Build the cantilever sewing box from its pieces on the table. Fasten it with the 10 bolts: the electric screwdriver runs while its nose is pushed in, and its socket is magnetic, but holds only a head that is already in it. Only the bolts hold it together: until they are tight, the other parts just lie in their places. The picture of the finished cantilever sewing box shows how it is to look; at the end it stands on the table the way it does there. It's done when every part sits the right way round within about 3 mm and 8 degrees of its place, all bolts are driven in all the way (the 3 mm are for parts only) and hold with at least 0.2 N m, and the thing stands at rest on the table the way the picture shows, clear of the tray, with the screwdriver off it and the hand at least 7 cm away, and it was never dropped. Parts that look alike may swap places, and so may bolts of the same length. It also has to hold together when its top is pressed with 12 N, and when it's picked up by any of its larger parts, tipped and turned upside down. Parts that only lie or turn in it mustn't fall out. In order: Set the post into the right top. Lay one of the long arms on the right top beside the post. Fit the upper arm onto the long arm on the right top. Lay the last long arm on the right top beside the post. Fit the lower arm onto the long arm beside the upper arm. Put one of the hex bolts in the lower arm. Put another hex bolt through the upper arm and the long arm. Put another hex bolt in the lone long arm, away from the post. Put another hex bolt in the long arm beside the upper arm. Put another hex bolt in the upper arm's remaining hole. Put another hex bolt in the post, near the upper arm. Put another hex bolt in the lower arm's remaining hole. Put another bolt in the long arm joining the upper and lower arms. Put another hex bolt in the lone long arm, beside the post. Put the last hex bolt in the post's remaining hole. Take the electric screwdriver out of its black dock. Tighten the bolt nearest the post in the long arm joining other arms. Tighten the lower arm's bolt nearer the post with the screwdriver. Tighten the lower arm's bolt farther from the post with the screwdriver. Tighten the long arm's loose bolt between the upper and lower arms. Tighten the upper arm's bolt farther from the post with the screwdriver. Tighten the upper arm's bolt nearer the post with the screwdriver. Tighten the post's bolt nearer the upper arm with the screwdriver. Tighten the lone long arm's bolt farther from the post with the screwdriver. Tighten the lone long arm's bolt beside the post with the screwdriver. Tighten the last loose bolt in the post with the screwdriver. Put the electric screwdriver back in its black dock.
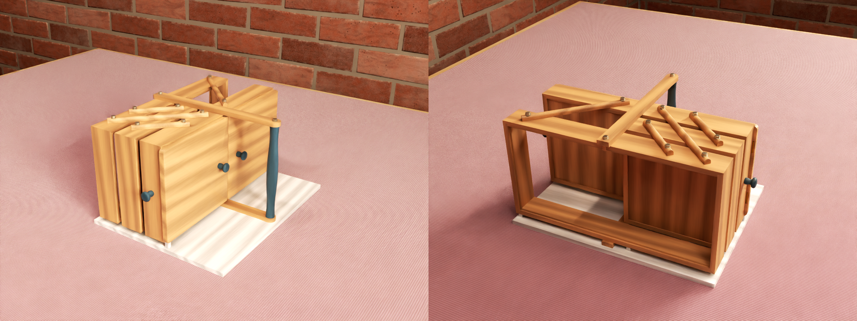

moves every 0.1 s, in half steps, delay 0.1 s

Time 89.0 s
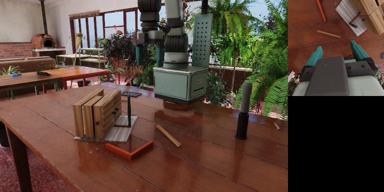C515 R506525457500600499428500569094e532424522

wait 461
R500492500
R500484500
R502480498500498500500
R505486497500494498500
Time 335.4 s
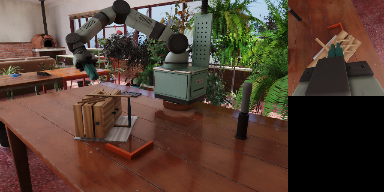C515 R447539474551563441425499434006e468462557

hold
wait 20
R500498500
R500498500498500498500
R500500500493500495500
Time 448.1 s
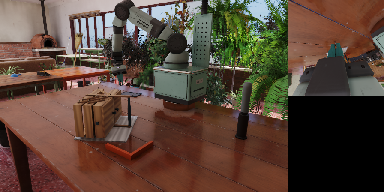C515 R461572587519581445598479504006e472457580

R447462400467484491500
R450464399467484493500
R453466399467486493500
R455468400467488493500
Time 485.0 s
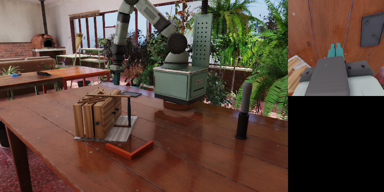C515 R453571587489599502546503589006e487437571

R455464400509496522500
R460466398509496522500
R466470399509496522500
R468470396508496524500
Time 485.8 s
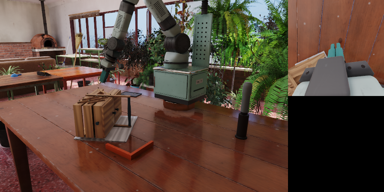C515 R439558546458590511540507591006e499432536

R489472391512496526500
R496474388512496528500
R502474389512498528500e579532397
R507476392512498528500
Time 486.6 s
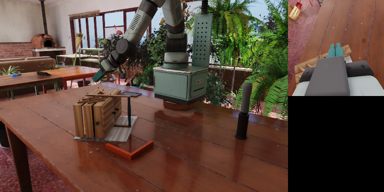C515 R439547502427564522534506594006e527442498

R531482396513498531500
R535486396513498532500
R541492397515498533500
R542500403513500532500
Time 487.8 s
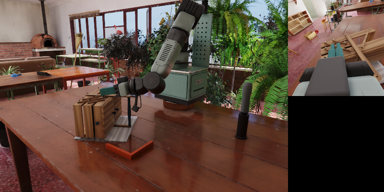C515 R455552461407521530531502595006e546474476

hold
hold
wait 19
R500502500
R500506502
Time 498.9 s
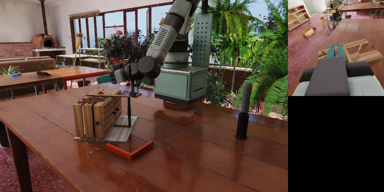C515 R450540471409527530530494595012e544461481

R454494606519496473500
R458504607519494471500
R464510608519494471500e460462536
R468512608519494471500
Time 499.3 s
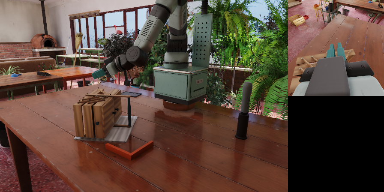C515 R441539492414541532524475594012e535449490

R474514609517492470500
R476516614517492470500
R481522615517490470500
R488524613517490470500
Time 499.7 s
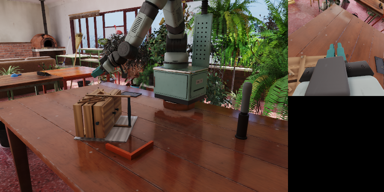C515 R435542515422553534512460591012e527443497

R494524611515490470500
R500524611515488468500
R506526614515486468500
R509528609513484468500
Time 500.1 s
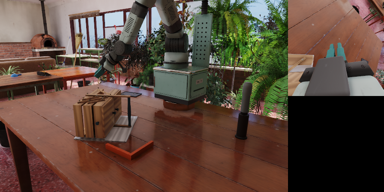C515 R434547537432565534494449586012e516440506

R513530609513484468500
R518532612513484468500
R525532609511482467500
R529532608510480465500
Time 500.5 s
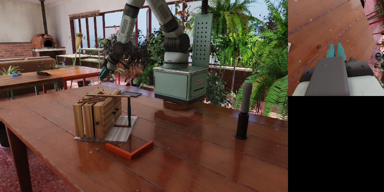C515 R437554560444576534473444579012e503437520

R533534607510480465500
R538536605509480467500
R543534600507478467500
R549536599505478466500
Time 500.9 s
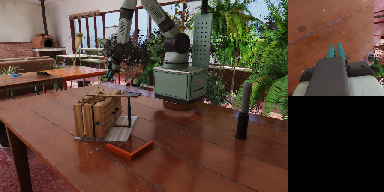C515 R444561582458585533449449569012e493436538

R552536593505478468500
R554536590503478468500
R555536588503476468500
R559538587501476468500
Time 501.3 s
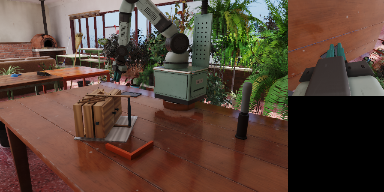C515 R454568601474592530428461558012e486438557

R564542579499476467500
R568544578499476467500
R571548574497474469500
R574550571497476469500
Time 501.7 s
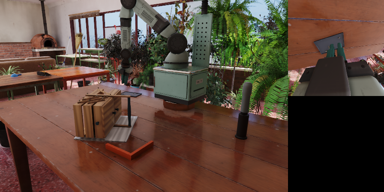C515 R468577617491596527412479543012e482442575

R569552562494478473500
R558556552496480477500
R541556535496488485500
R521550518499494492500
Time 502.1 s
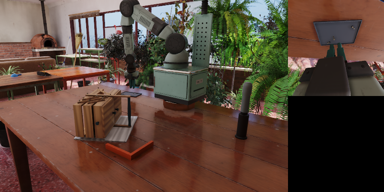C515 R480588630504597523404497529012e480452591

R509536508
R502522500500498498500
hold
R498502500500500500500
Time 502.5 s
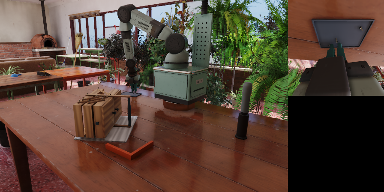C515 R482595631507597523404500527012e476459594

hold
hold
R500500500
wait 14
R496504501
R493508503500498500500
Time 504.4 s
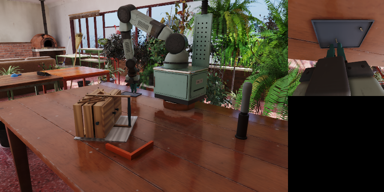C515 R482595631507597523404500528012e475460594

R494508501
R498508500
R498508500
R500508500
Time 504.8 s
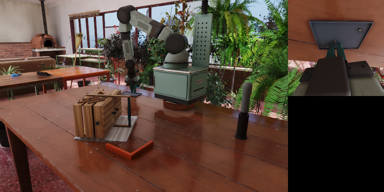C515 R481596631506597523404500527012e475461594

hold
R502502500
R500502500500500500488
hold
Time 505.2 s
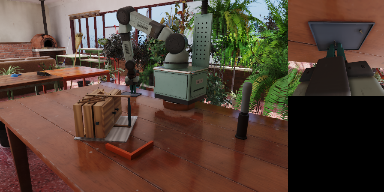C515 R481598631506597523404500527012e474462594

hold
hold
hold
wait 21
R500496500
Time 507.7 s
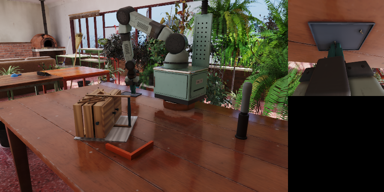C515 R481598631506597523404500527006e474463594

R500486500
R498474500
R487456490504496503500
R471442477507492507500
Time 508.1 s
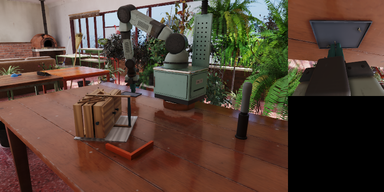C515 R481595631506597523404500527006e475460594

R448438459513486510500
R432440442516480513500
R428446430520478515500e493476357
R427450425520478515500
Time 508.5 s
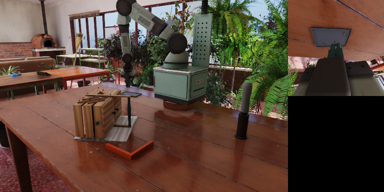C515 R470582622495595532402490515006e476451576

R429456424522478516500
R431458416522478516500
R435460411524478514500
R440462409524480514500
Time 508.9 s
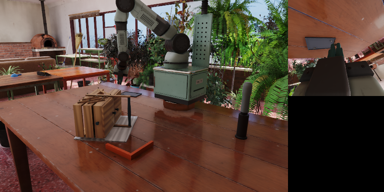C515 R456572605479587544402478498006e478449545

R444464406524480514500
R447466402524480514500
R452468399526478512500
R460468398526480512500
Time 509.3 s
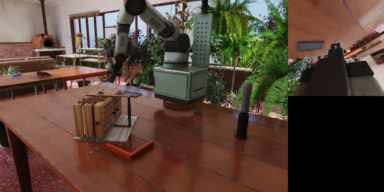C515 R445565586464576554407471480006e489455513

R466468395526482512500
R469468392526484512500
R477470393527484510500
R481470392527484510500
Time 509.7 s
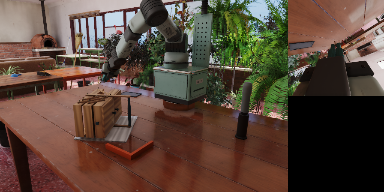C515 R438558564451562561413469463006e511470486

R487470391527484510500
R491472393527486508500
R496472388527486508500
R501472391527488510500
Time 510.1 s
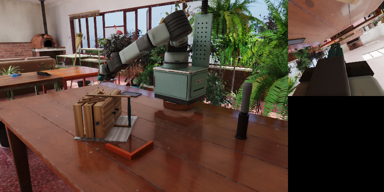C515 R436552541441547566419472448006e534486473

R508474390529488511500
R511476392529488509500
R516478391527490508500
R522480388527490508500e560564504
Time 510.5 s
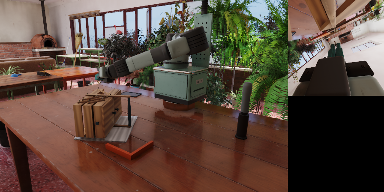C515 R438547519433529568426478436006e552500470

R527482393527492508500
R532484390527492508500
R535484394527492510500
R541490395527492508500
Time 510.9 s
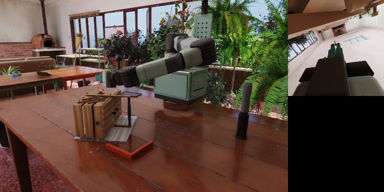C515 R444543496427512568431486429006e563512472

R546498402527494508500e523546510
R547508410523496508500
R539522431519496507500
R528536450514498504500
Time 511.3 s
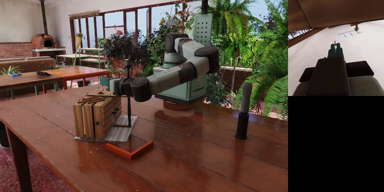C515 R454543477424496565435495424006e567520474

R514542476
R506538491502500500500
R500528500e497524506
R498520502
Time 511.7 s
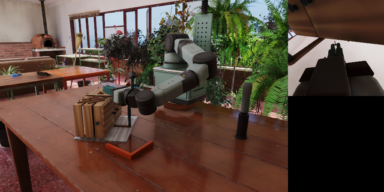C515 R457551472424492565435497424006e566527475

R500510502
hold
R500500500
hold
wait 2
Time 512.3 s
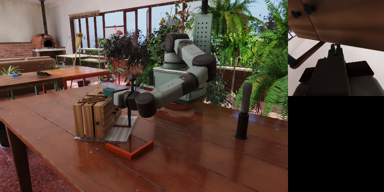C515 R457553472424492565435497424006e566529475

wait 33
R502502500
R502504500
hold
R500502498
R500504498
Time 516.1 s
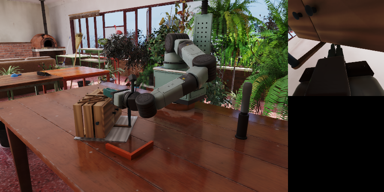C515 R457554472424492565435497424006e566529475

R500504500
hold
hold
hold
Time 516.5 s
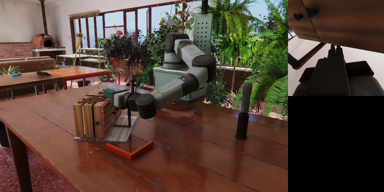C515 R457554472424492565435497424006e566530475

hold
hold
R500502500
R500506500
R500508500
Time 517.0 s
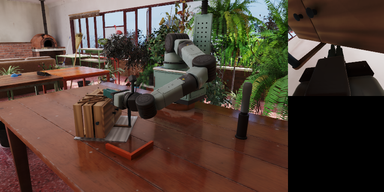C515 R457554472424492565435497424006e566530475

R500508500502500500514
R498506500500500500506
R498504500500500500500
R500500500
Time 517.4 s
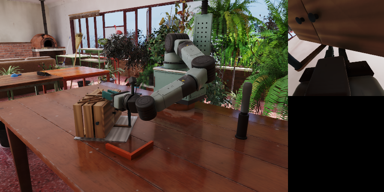C515 R457556472424492565435497424017e565531476

hold
hold
hold
hold
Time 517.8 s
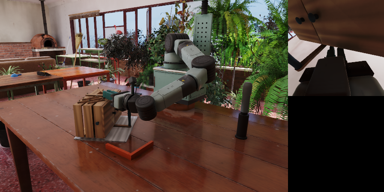C515 R457556472424492564435498424012e565531476

hold
hold
hold
hold
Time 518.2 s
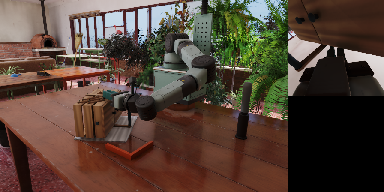C515 R457556472424492565435498424012e565531476

hold
hold
hold
hold
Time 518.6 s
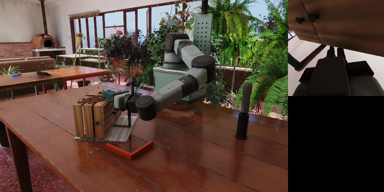C515 R457556472424492565435498424012e565531476

hold
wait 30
R500498500
R502490498
R502478498
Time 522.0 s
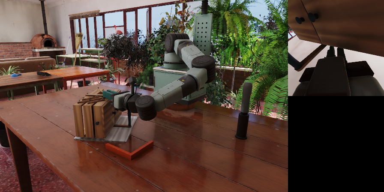C515 R457556472424492565435498424012e565531476

R500462502496500499500
R492452513492500499500
R480456533482500497500
R469470552473500494500
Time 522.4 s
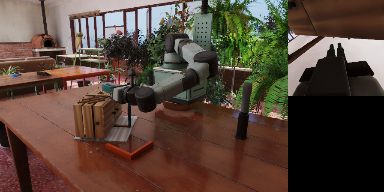C515 R456548474424495565435495424012e567525475

R465486565467502493500e501448492
R464496573463504492500
R466504573461506492500
R468508574461506492500
